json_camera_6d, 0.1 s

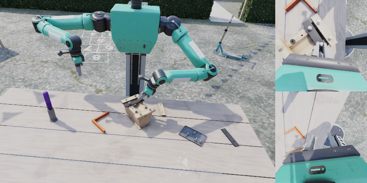R -387 -127 1244, -3 81 59, -44 -54 72, 46. L 16 40 1230, -54 60 59, 19 -59 78, 14. Base. Camera 1659, 4 -81 -59
{"right": {"position": [-0.387, -0.127, 1.244], "rotation": [-0.899, 0.233, -0.372, -0.437, -0.542, 0.718], "gripper": 0.046}, "left": {"position": [0.016, 0.040, 1.230], "rotation": [-0.819, -0.535, -0.207, 0.190, -0.594, 0.782], "gripper": 0.014}, "base": [0.000, 0.000, 0.000]}

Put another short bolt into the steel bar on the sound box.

{"right": {"position": [-0.387, -0.127, 1.244], "rotation": [-0.899, 0.233, -0.372, -0.437, -0.542, 0.718], "gripper": 0.046}, "left": {"position": [0.018, 0.042, 1.229], "rotation": [-0.821, -0.532, -0.206, 0.190, -0.595, 0.781], "gripper": 0.000}, "base": [0.000, 0.000, 0.000]}
